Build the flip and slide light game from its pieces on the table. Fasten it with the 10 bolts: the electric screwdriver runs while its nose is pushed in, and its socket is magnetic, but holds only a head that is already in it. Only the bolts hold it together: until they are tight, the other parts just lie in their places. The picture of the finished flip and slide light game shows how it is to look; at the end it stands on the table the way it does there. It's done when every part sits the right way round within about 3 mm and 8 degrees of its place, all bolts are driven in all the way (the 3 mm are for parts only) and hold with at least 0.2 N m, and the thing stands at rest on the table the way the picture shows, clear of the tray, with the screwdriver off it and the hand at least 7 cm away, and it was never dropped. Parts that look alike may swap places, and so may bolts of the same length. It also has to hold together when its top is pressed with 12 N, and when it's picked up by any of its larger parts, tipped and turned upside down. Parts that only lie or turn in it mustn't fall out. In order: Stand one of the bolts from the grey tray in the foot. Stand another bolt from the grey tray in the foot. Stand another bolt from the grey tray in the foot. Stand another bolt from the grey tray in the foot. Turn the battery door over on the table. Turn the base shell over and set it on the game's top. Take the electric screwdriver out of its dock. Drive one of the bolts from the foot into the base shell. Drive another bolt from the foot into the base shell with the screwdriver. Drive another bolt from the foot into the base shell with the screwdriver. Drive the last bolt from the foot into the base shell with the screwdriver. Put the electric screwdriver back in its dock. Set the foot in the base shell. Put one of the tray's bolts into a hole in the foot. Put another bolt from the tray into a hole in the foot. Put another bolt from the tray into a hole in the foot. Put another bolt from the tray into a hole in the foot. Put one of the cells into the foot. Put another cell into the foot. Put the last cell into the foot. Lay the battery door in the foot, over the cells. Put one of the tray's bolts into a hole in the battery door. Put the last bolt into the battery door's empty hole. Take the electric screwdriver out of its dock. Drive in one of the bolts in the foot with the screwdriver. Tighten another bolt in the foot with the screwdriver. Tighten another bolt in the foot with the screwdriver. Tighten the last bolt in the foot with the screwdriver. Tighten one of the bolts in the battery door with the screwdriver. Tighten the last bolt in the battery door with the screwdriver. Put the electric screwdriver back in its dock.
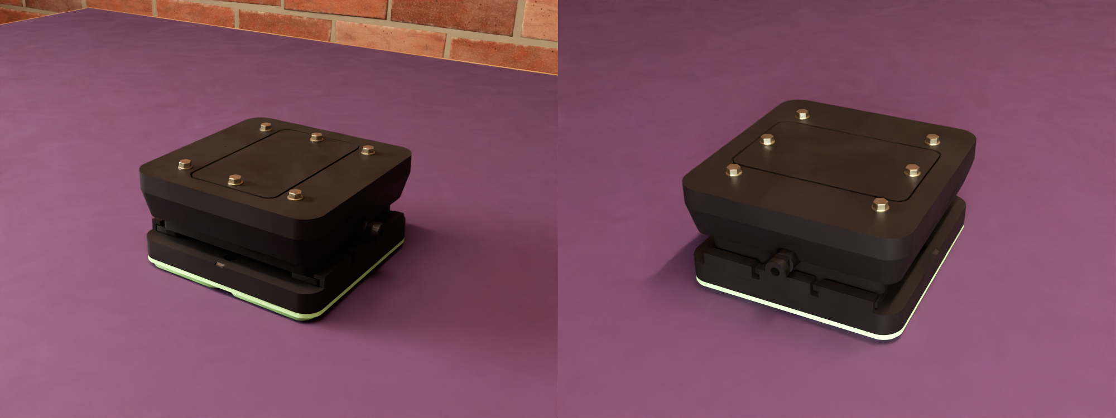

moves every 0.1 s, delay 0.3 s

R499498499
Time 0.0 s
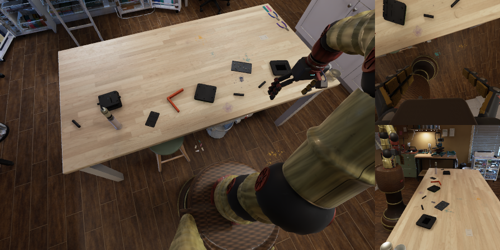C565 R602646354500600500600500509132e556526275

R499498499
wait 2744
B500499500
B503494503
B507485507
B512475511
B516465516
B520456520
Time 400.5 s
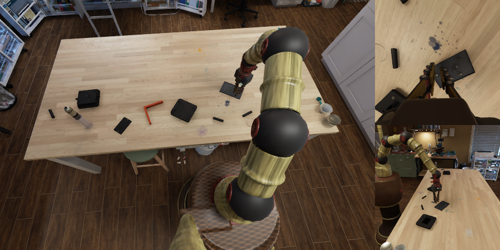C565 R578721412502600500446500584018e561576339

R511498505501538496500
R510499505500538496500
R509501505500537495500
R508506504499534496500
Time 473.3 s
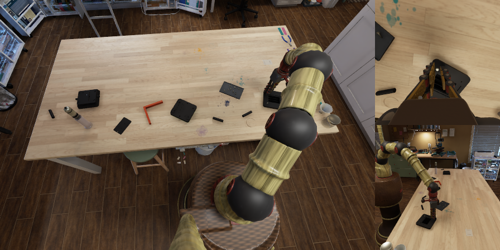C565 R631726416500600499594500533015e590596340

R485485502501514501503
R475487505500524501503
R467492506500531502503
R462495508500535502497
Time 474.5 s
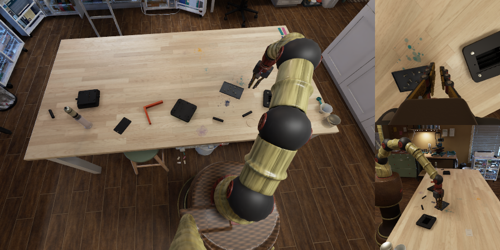C565 R602720424497600503577504437013e577587342

R463501510502537501500
R463501509502537500500
R464501510502536500500
R467505510502533500500
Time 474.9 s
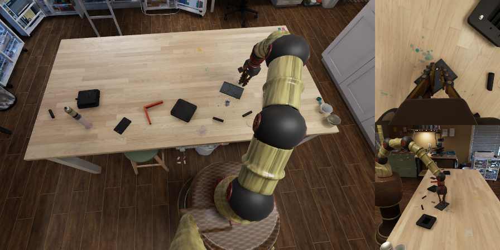C565 R587721429500600507536506407013e568585344

R472510508502529500500
R481511504501520500500
R490508501501510500500
R498503500
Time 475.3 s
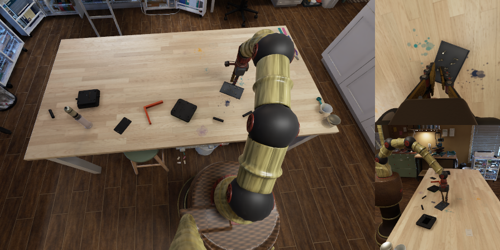C565 R574723434504600508488508401013e560586346

R500501499
R500501499
R499502499
hold
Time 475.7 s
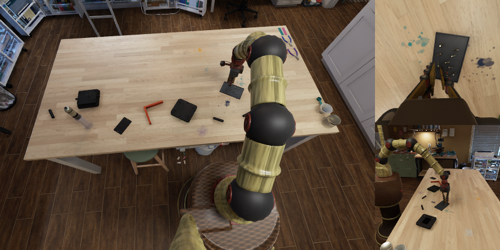C565 R570727434505600508474509404013e556589347

hold
hold
hold
hold
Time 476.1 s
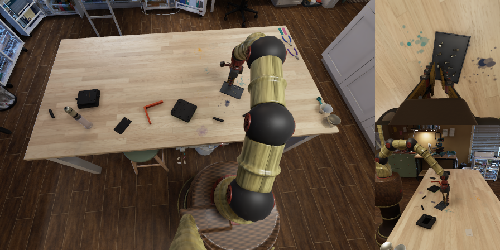C565 R570728434505600509474510404013e556590348

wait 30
R499499499
R498500498500501500500
R498501498500502500500
R498502498500503500500
R499503499
R499503499
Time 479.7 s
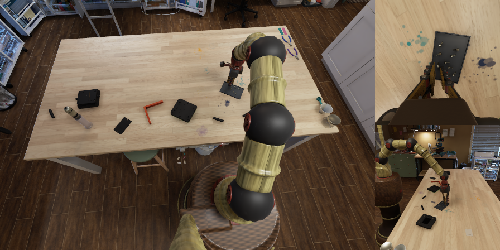C565 R569728434505600508474509404013e556590348

R500503499
R500502499
R500502499
R500500499
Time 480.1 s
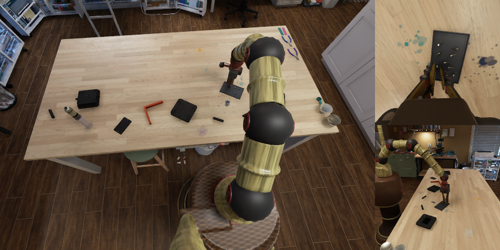C565 R569730434505600508472509405013e556591348

R501500499
R501500499
R501500499
R500498499
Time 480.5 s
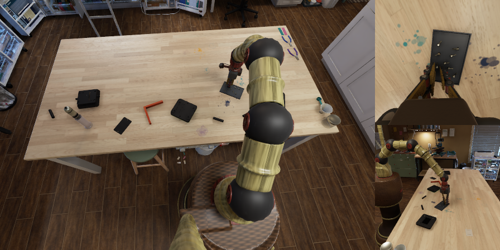C565 R569731434505600508472509405013e556592349

hold
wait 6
R499498499501500500494
hold
hold
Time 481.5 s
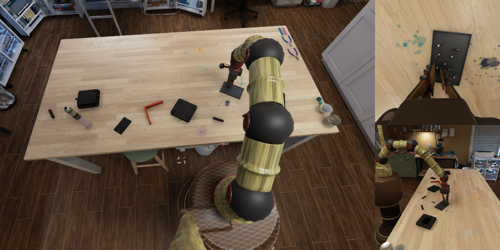C565 R570732434505600508472509405013e556592349

hold
hold
hold
R500498498500500500497
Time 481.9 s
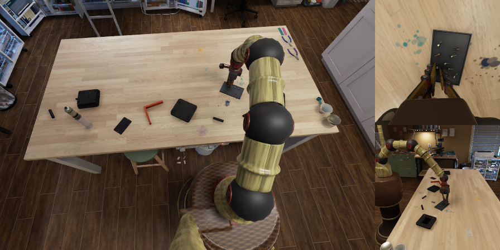C565 R569732434505599509472510405009e556592349

hold
R500498499
hold
hold
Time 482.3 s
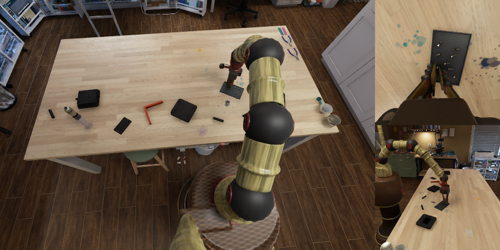C565 R570732434505599509472510405008e556592349

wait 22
R500496499
R499492499
R496485498500497500500
R487479495500489500500
R477477491499479500500
R468481487499470500500
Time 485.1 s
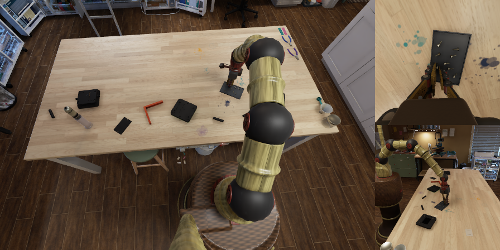C565 R569730434505599509472510405008e556590348

R463486486498465500500
R460491486498463500500
R460493487498463500500
R461495487499462500500
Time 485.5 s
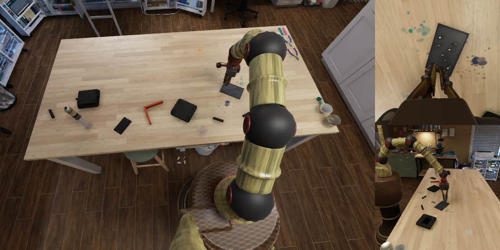C565 R559722430502600509504509401008e550582344

R461496486499462500500
R460496486499463500500
R460497486499463500500
R461498487499462500500
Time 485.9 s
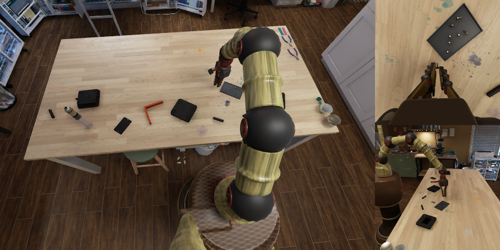C565 R543720425499600507554507416008e543578342

R462498488499462500500
R462497488499463500500
R463498487499463499500
R463498487500463499500
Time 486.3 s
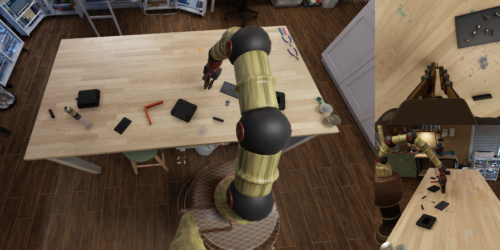C565 R527720420496600504590506456008e535577341

R462499487500462500500
R462499489500462500500
R462499489500463500500
R462498489500463499500
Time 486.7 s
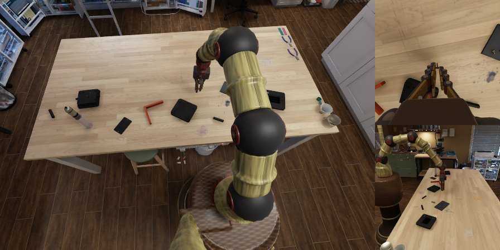C565 R511720415496600501600504507008e527577339

R462498489500463500500
R461498490501463500500
R462498490501463500500
R462498489501462500500
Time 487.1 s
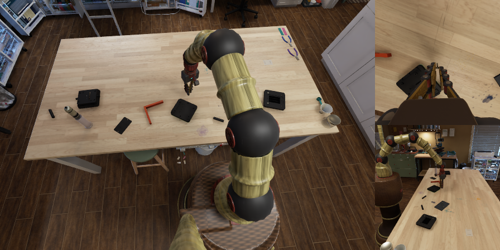C565 R495720411497600499582503558008e518578338

R462499489501462500500
R461499489501463500500
R460499490501463501500
R459500489501463501500
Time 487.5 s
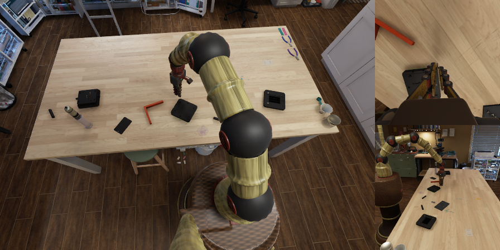C565 R480720407498600499541502591008e509579336

R461502489501464501500
R464505490501468501500
R473505493501475501500
R487504496500487501500
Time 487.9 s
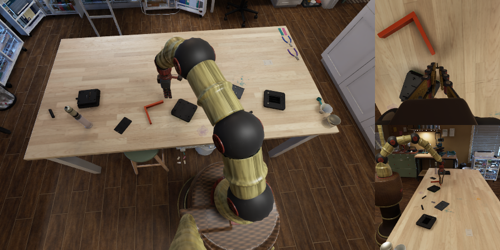C565 R463720403499600499489501599008e500582333

R498502498500496501500
R503501499
R502501499500500500500
R500500499500499500500
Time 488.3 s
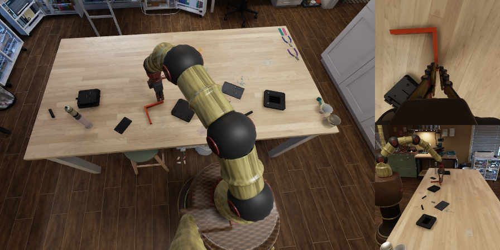C565 R454723401499600499461501592008e496584333

R500500499
hold
hold
hold
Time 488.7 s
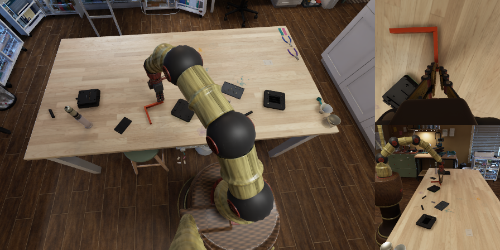C565 R454724401499600499460501592008e496585333

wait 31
R502500500501499500500
R503501500
R503501499500498500500
R502501500
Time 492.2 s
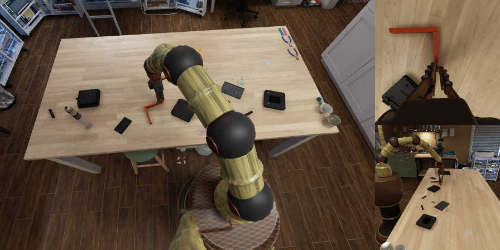C565 R454724401499600499460501592008e496585333

R501502500
R501502499
R501500499
R501499499
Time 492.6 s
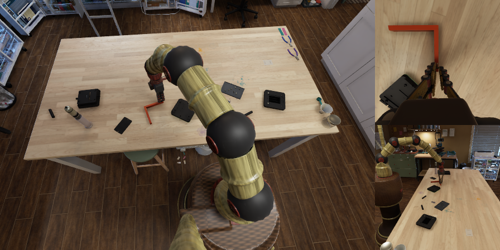C565 R455726401499600499458500591008e496586334

R501500500
hold
R501500499
R501498499
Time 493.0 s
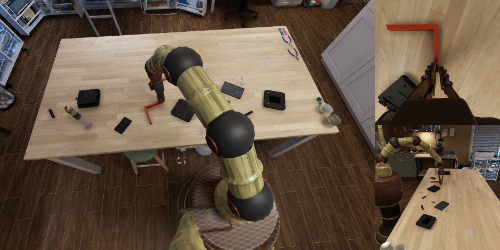C565 R455727401499600499458500591008e496587334

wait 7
R501498499500500500504
hold
hold
hold
hold
hold
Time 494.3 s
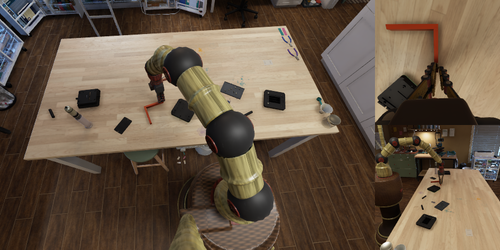C565 R455727401499600499458501591008e496587334

hold
hold
hold
hold
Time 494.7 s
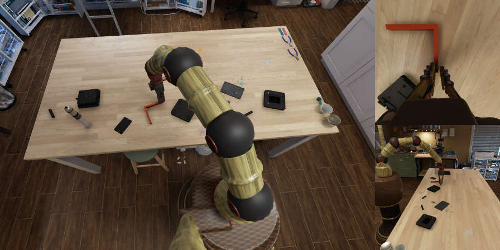C565 R455727401499600499458501591012e496587334

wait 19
R501497499
R501492498
R501487498500503500500
R501485498501515499500
R502489497501528498500
R501493497500537498500
R500495497500542498500
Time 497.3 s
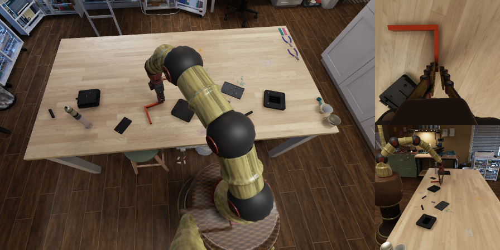C565 R455724401499600499461500592012e496584333

R500496497500544497500
R500497497499544497500
R500498497499544498500
R500498497499545498500
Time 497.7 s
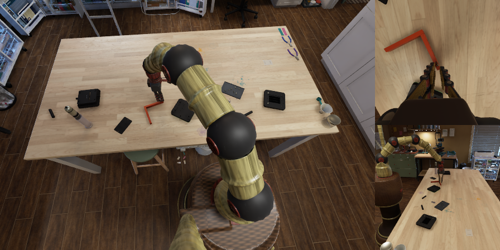C565 R455722400502600500514500599012e495584332

R500498497498545498500
R499497498498544499500
R499498499498544499500
R499498499498545499500
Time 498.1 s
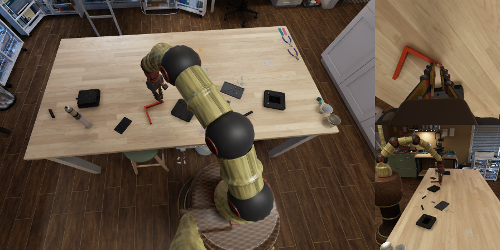C565 R454722399505600497564499577012e494585333

R500498499497545500500
R500498500497544500500
R500497500497544501500
R499498500497544501500
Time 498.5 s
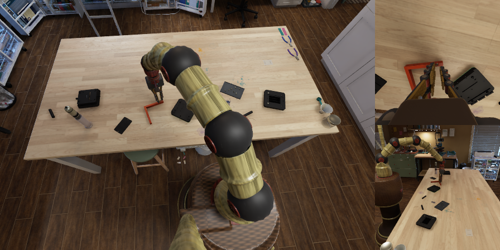C565 R453722399503600491599499517012e495587335

R499497501496544503500
R501498501493544505500
R503499502490542510500
R505501502488537514500
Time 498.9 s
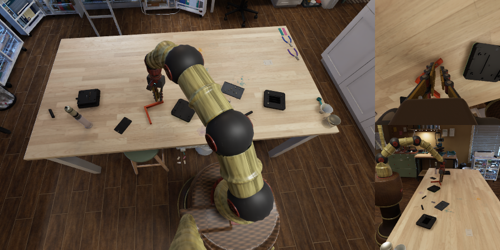C565 R452722400495599488589499455012e498586336

R506501502487528518500
R506501501488519521500
R506502501490511523500
R506502501490506523500
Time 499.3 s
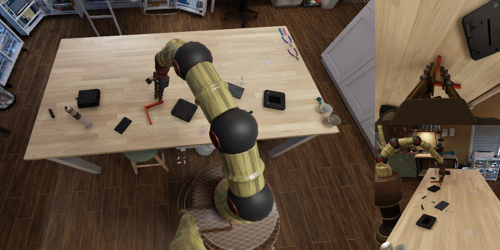C565 R452722401476596483556499417012e504587339

R506502501491502523500
R506502501491500523500
R506503501491500523500
R506503501492500523500
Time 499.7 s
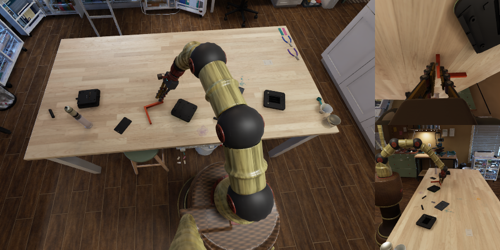C565 R454723402443578475539498408012e517597347

R505503500493500520500
R504501499495500516500
R503500499497500511500
R502500498498500507500
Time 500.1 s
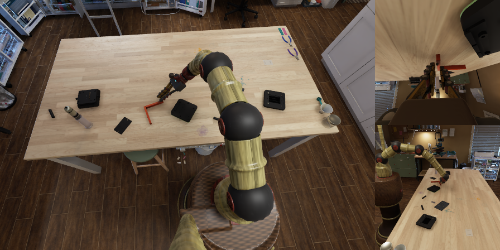C565 R456725402422554467539499408012e525613353

R501499498498500504500
R501498499499500503500
R501498499499500503500
R501499499
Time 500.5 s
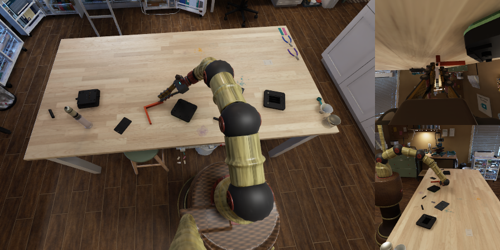C565 R457725402416541464539499408012e527620355

R501499499500500501500
hold
hold
hold
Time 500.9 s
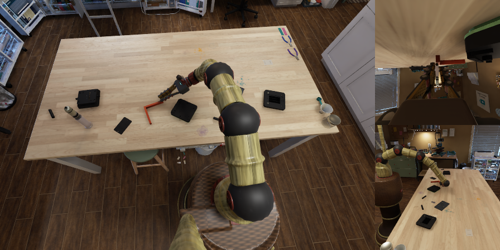C565 R457726402415538464539499408012e528622355

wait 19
R500499498
R498500498
R498500498
R498500499
R499500499
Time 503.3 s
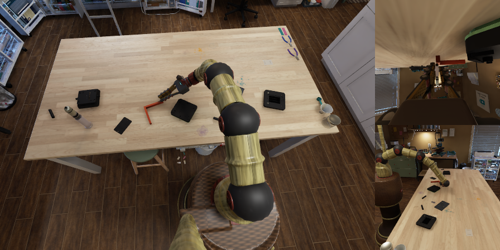C565 R456726402415538464539499408012e527623355

R499500498
R499500499
R499500498
R499500498
